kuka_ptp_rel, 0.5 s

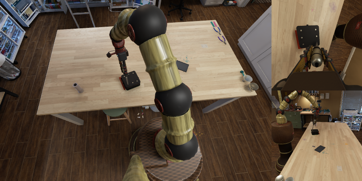R joints -22 39 7 90 2 61 94, 560 221 214, -28 -8 -96, -91 -28 30, 32. Torso joints 281. Base. Camera 39 189 990, 41 -4 -91, -9 -100 0

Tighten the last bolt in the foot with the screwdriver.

PTP_REL {A1 0.54, A2 12.69, A3 -4.12, A4 -15.65, A5 0.19, A6 18.65, A7 0.13}
GRIP(0.0)
